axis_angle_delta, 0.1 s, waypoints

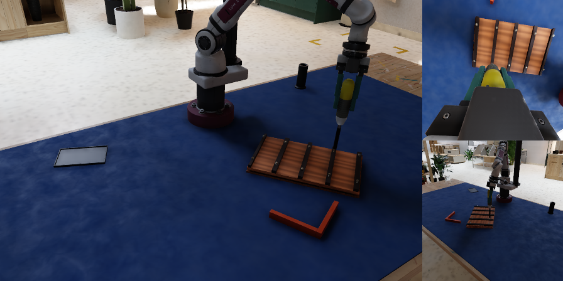R 428 179 187, 14 -16 -98, -77 -64 0, 33. Camera 1036 -634 653, -72 45 -53, 52 85 1

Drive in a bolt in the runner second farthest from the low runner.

position: 0.0 0.0 -0.5; rotation: 0.45 0.30 -0.84 0.1; gripper: 2.3
